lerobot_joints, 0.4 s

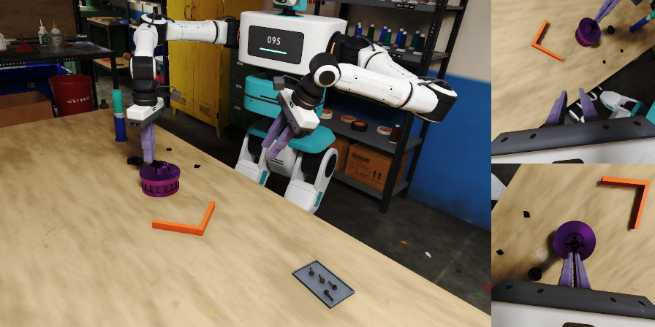R joints 95 23 -106 71 -81 78 -66, 558 -141 858, 0 0 -100, 92 39 0, 4. L joints 67 60 -60 112 -79 83 19, 420 180 941, 0 -46 -89, -50 -77 39, 30. Torso joints 332. Base. Camera 1177 613 1337, -74 -50 -46, -58 81 6
{"right_j1.pos": 94.7, "right_j2.pos": 22.5, "right_j3.pos": -105.8, "right_j4.pos": 71.1, "right_j5.pos": -81.3, "right_j6.pos": 78.3, "right_j7.pos": -65.6, "right_grip.pos": 3, "left_j1.pos": 67.5, "left_j2.pos": 60.4, "left_j3.pos": -59.6, "left_j4.pos": 112.4, "left_j5.pos": -78.7, "left_j6.pos": 83.1, "left_j7.pos": 19.2, "left_grip.pos": 23, "t1.pos": 332.0, "forward.pos": 0.0, "left.pos": 0.0, "turn_left.pos": 0.0}

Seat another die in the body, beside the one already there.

{"right_j1.pos": 94.1, "right_j2.pos": 23.2, "right_j3.pos": -106.0, "right_j4.pos": 70.8, "right_j5.pos": -81.6, "right_j6.pos": 77.9, "right_j7.pos": -66.6, "right_grip.pos": 0, "left_j1.pos": 67.5, "left_j2.pos": 60.4, "left_j3.pos": -59.6, "left_j4.pos": 112.4, "left_j5.pos": -78.7, "left_j6.pos": 83.1, "left_j7.pos": 19.3, "left_grip.pos": 23, "t1.pos": 332.0, "forward.pos": -0.2, "left.pos": -0.1, "turn_left.pos": 0.0}
